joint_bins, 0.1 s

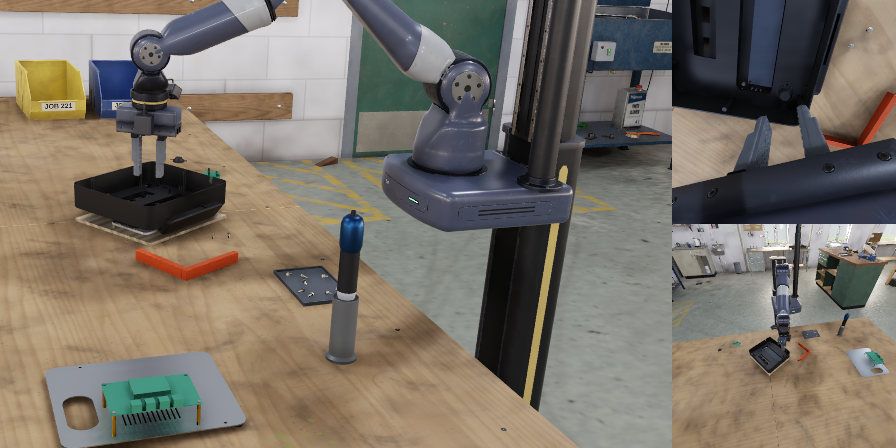R joints 10 60 54 0 66 -72, 648 -97 139, 0 0 -100, -88 47 0, 31. Torso joints 528. Base. Camera 1028 1603 664, -39 -86 -33, -92 39 8

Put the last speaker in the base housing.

128 128 128 128 128 128 71 128 128 121 128
